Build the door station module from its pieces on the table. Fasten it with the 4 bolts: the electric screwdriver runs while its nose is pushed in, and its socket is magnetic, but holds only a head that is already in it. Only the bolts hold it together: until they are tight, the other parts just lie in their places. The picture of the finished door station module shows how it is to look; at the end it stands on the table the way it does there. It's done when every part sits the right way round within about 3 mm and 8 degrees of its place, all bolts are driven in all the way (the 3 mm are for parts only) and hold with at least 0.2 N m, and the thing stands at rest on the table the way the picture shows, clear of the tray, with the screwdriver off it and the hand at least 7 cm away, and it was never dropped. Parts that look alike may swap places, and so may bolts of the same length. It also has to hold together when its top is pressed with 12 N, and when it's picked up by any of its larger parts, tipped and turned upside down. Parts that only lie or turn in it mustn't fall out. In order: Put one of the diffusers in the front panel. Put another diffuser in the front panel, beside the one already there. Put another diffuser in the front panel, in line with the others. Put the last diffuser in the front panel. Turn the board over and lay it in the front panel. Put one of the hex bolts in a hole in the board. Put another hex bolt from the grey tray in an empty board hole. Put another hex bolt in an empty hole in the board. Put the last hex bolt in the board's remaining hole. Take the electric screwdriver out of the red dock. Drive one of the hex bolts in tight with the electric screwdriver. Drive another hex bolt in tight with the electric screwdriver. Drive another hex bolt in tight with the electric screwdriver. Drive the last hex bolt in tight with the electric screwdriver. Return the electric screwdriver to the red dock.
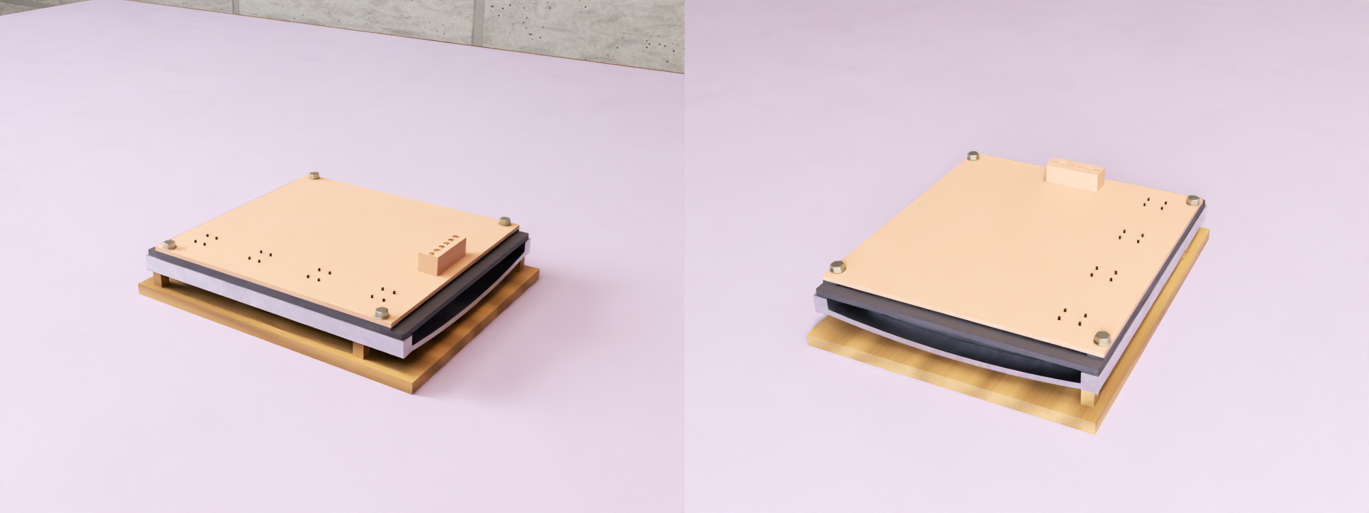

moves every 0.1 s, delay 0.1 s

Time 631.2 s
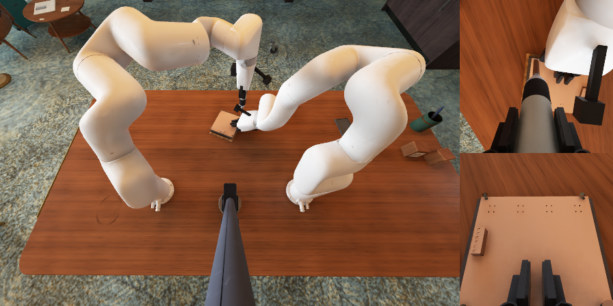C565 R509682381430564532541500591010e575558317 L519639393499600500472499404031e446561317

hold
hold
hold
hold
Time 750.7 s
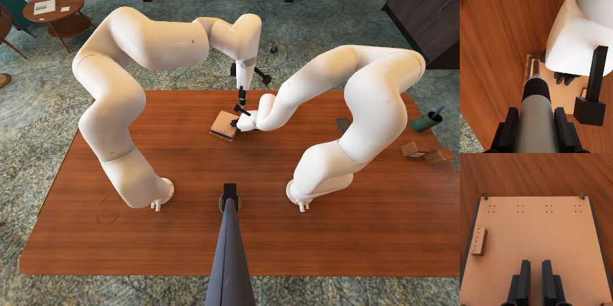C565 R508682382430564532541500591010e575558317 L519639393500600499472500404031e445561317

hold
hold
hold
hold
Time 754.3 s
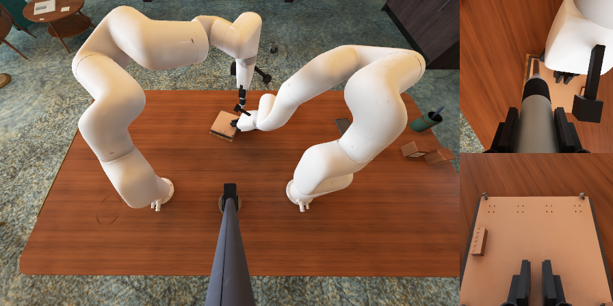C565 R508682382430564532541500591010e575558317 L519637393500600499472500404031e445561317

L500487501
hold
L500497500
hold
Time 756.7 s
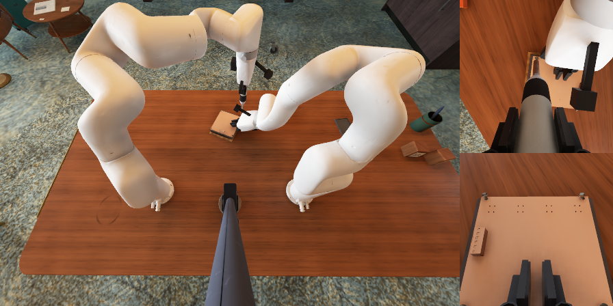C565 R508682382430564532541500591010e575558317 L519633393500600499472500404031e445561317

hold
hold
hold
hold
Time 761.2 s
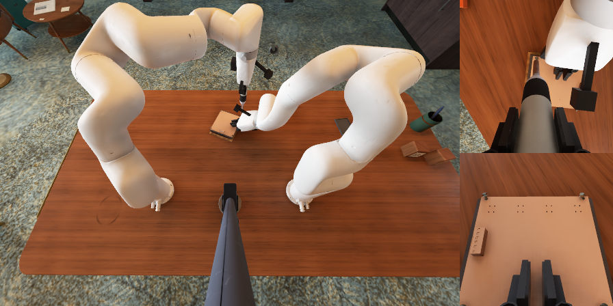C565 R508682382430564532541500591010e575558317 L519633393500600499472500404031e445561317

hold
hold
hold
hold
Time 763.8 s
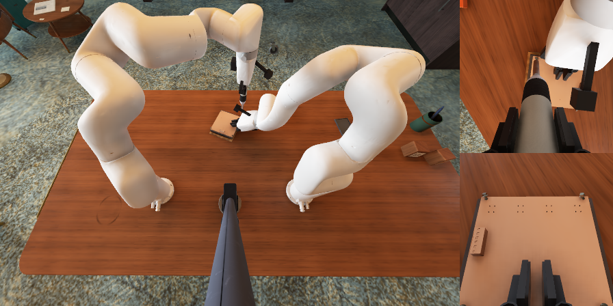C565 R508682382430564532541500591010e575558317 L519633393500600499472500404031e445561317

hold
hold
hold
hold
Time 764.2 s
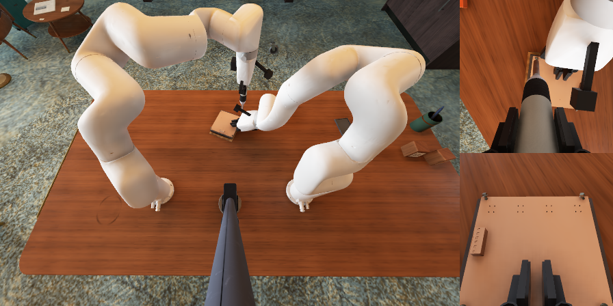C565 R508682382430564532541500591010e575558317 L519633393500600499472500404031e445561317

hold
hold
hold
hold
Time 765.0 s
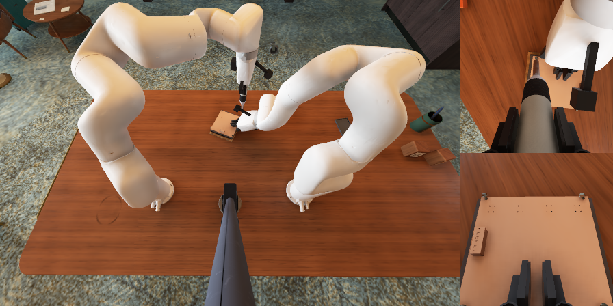C565 R508682382430564532541500591010e575558317 L519633393500600499472500404031e445561317

hold
hold
hold
hold
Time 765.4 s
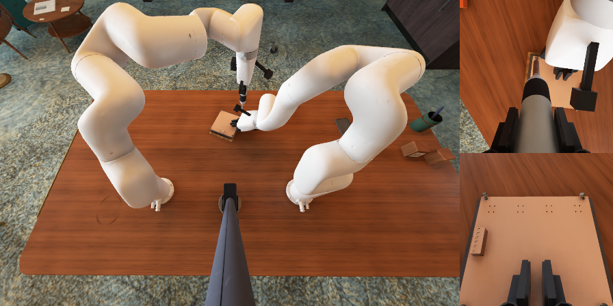C565 R508682382430564532541500591010e575558317 L519633393500600499472500404031e445561317

hold
hold
hold
hold
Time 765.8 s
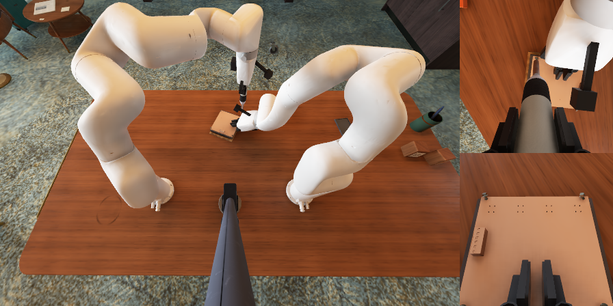C565 R508682382430564532541500591010e575558317 L519633393500600499472500404031e445561317

hold
hold
hold
hold
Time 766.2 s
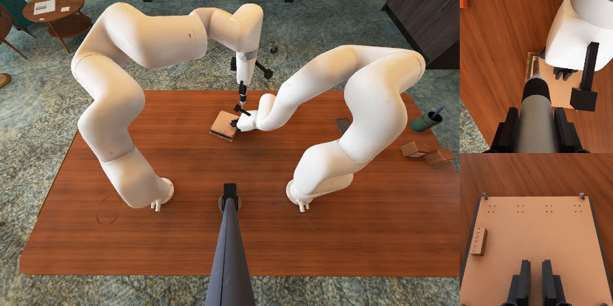C565 R508682382430564532541500591010e575558317 L519633393500600499472500404031e445561317

hold
hold
L500502500
L500507500
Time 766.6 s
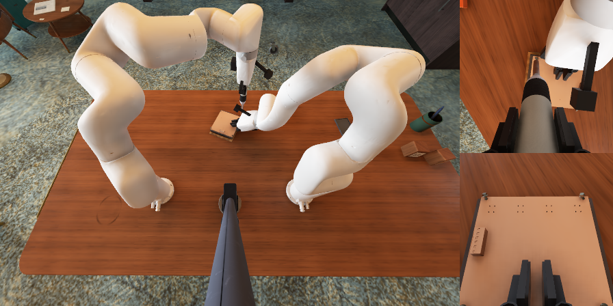C565 R508682382430564532541500591010e575558317 L519633393500600499472500404031e445561317

L499512499
L499514499
L499510499
hold
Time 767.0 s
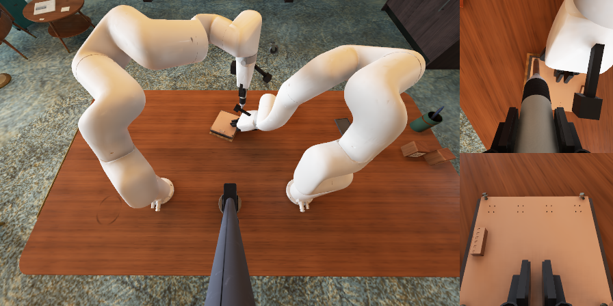C565 R508682382430564532541500591010e575558317 L519638393500600499472499404031e445561317

L500500500
hold
hold
L500499500
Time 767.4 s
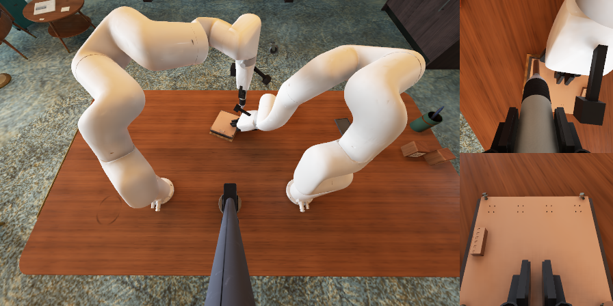C565 R508682382430564532541500591010e575558317 L518639393500600500472500404031e445561317

hold
hold
hold
hold
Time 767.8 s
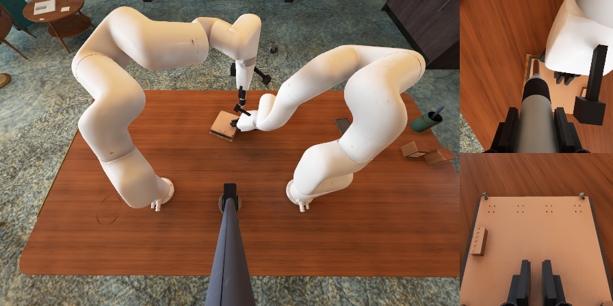C565 R508682382430564532541500591010e575558317 L518639393500600499472500404031e445561317

hold
hold
hold
hold
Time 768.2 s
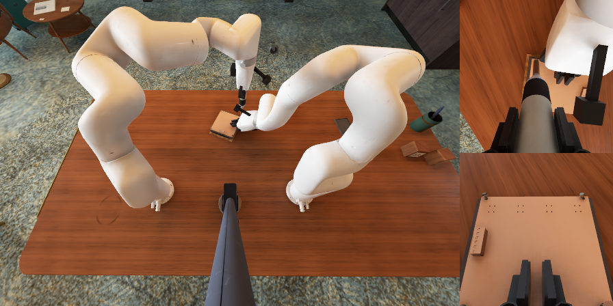C565 R508682382430564532541500591010e575558317 L518639393500600499472500404031e445561317

hold
hold
hold
hold
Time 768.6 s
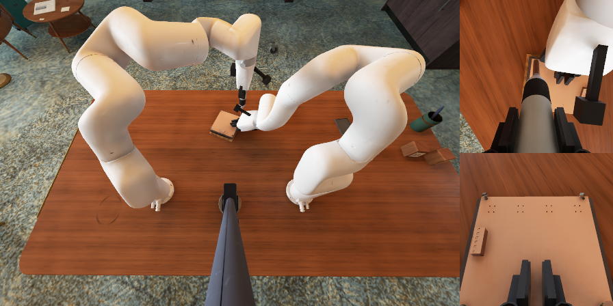C565 R508682382430564532541500591010e575558317 L518639393500600499472500404031e445561317

hold
hold
hold
hold
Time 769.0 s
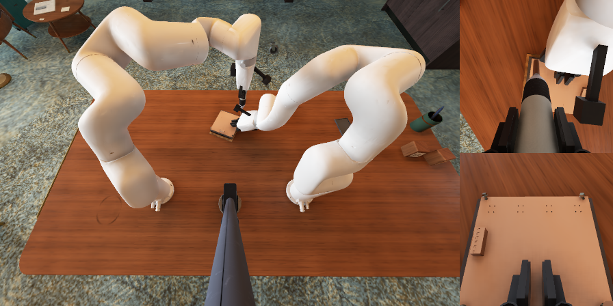C565 R508682382430564532541500591010e575558317 L518639393500600499472500404031e445561317

hold
hold
hold
hold
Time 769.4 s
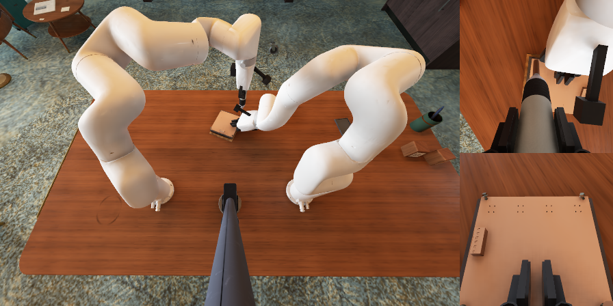C565 R508682382430564532541500591010e575558317 L518639393500600499472500404031e445561317

hold
hold
hold
hold
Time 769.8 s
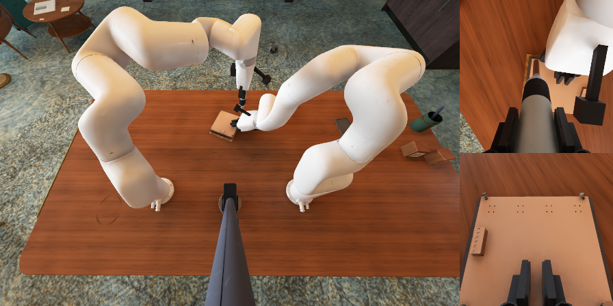C565 R508682382430564532541500591010e575558317 L518639393500600499472500404031e445561317

hold
hold
hold
hold
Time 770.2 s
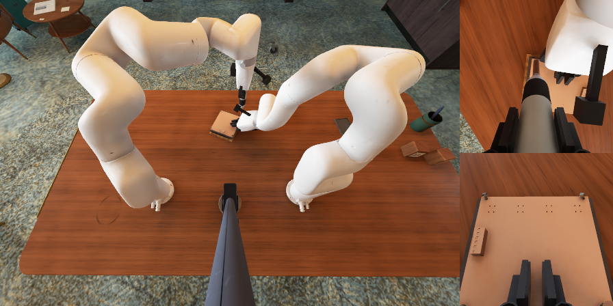C565 R508682382430564532541500591010e575558317 L518639393500600499472500404031e445561317

hold
hold
hold
hold
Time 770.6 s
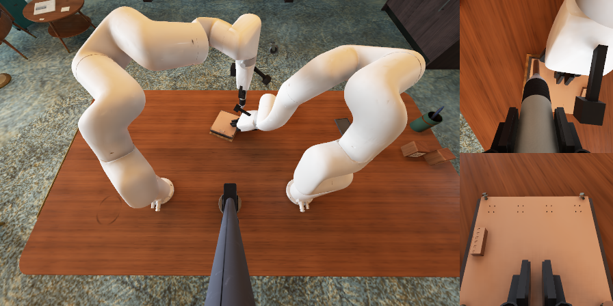C565 R508682382430564532541500591010e575558317 L518639393500600499472500404031e445561317

hold
hold
hold
hold
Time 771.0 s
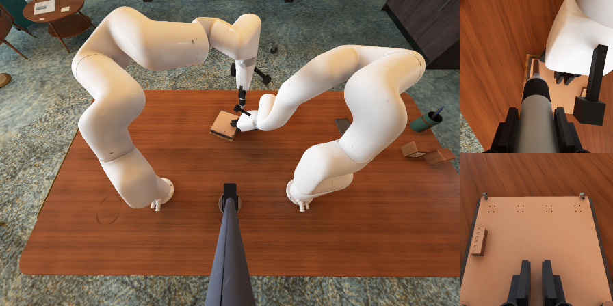C565 R508682382430564532541500591010e575558317 L518639393500600499472500404031e445561317

hold
hold
hold
hold
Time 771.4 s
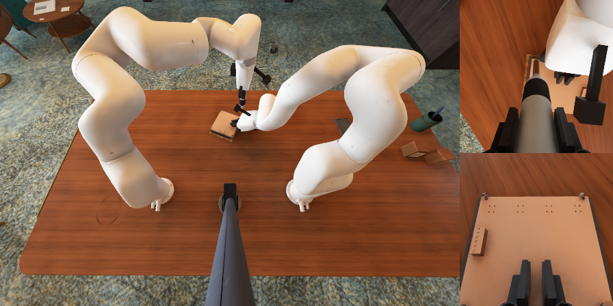C565 R508682382430564532541500591010e575558317 L518639393500600499472500404031e445561317

hold
hold
hold
hold
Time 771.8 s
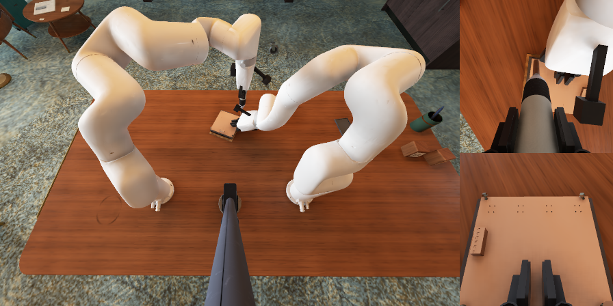C565 R508682382430564532541500591010e575558317 L518639393500600499472500404031e445561317

hold
hold
hold
hold
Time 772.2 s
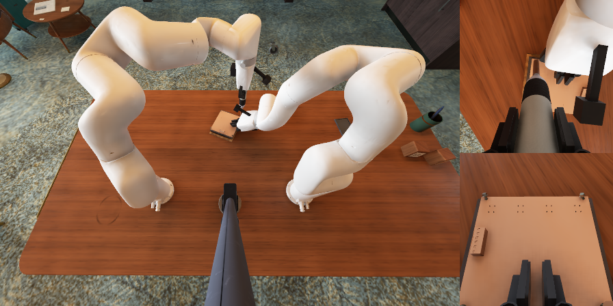C565 R508682382430564532541500591010e575558317 L518639393500600499472500404031e445561317

hold
hold
hold
hold
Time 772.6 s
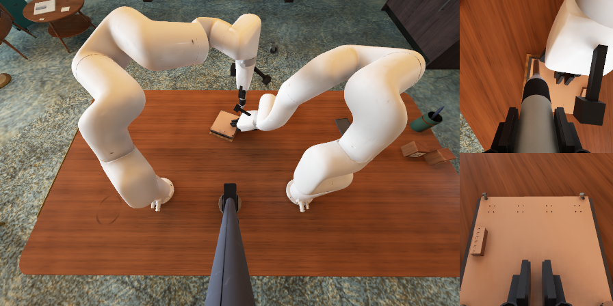C565 R508682382430564532541500591010e575558317 L518639393500600499472500404031e445561317

hold
hold
hold
hold
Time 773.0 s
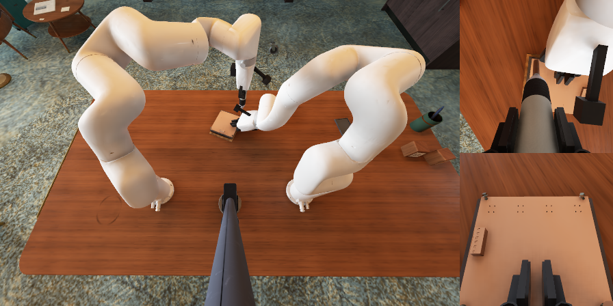C565 R508682382430564532541500591010e575558317 L518639393500600499472500404031e445561317

hold
hold
hold
hold
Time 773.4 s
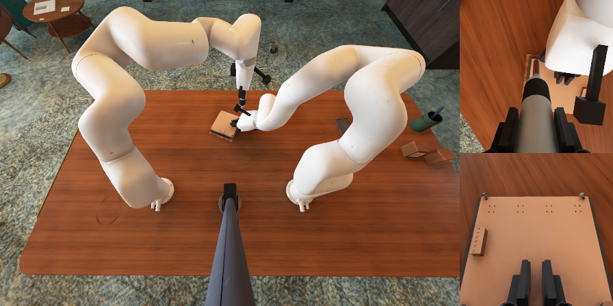C565 R508682382430564532541500591010e575558317 L518639393500600499472500404031e445561317

L500498500
L501493500
L501487501
L502484501
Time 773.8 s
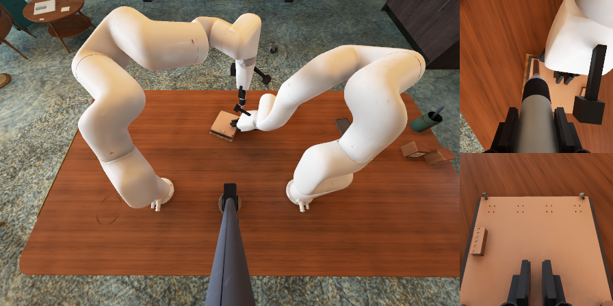C565 R508682382430564532541500591010e575558317 L518638393500600499472499404031e445561317

L501486501
L501491501
hold
hold
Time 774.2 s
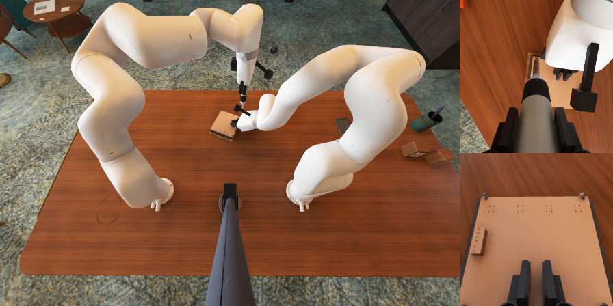C565 R508682382430564532541500591010e575558317 L519633393500600500472500404031e445561317

hold
L500499500
hold
hold
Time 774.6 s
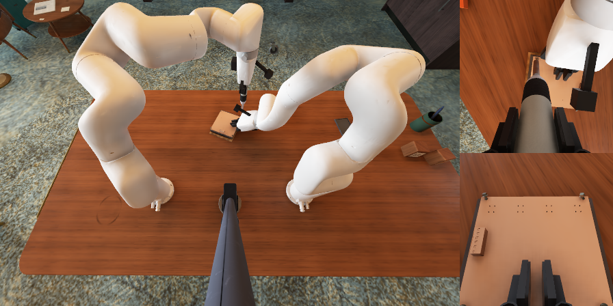C565 R508682382430564532541500591010e575558317 L519633394500600499472499404031e445561317

hold
hold
hold
hold
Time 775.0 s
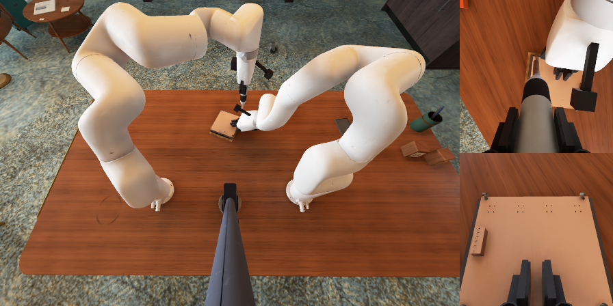C565 R508682382430564532541500591010e575558317 L519633393500600499472500404031e445561317

hold
hold
hold
hold
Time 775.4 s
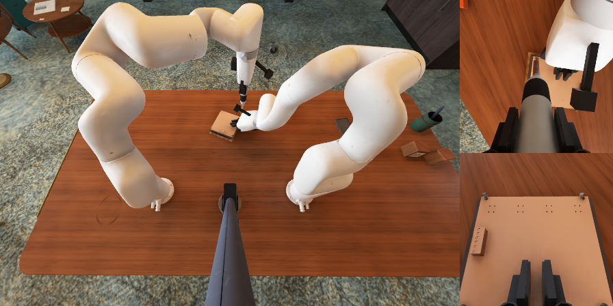C565 R508682382430564532541500591010e575558317 L519633393500600499472500404031e445561317

hold
hold
hold
hold
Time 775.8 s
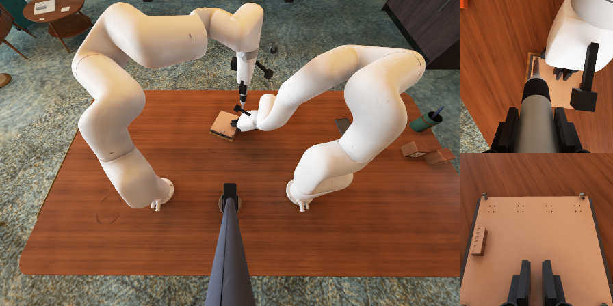C565 R508682382430564532541500591010e575558317 L519633394500600499472500404031e445561317

hold
hold
hold
hold
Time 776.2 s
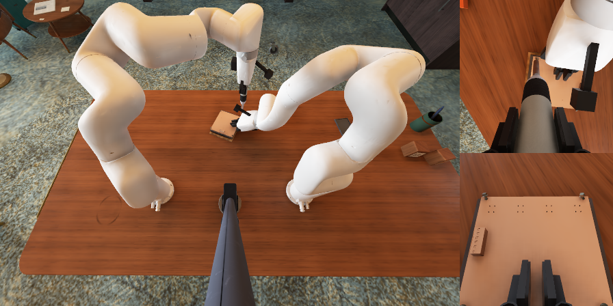C565 R508682382430564532541500591010e575558317 L519633393500600499472500404031e445561317

hold
hold
hold
hold
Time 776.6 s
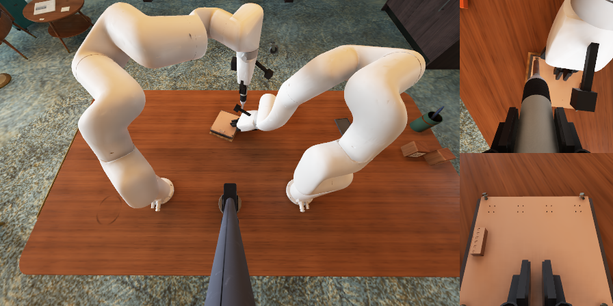C565 R508682382430564532541500591010e575558317 L519633393500600499472500404031e445561317

hold
hold
hold
hold
